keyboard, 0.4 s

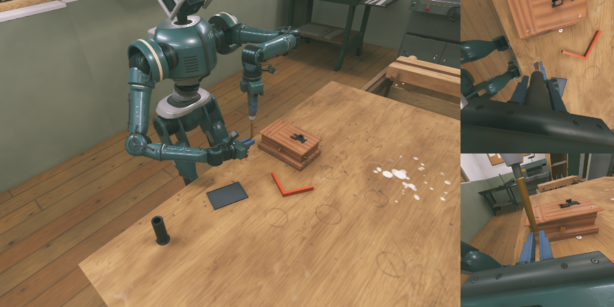R 52 781 1000, 69 21 69, 71 -1 -70, 9. L 60 613 1008, 0 100 0, 28 1 -96, 35. Base. Camera 905, -3 65 76, 100 5 0

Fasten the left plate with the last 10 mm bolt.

L> r2 x35
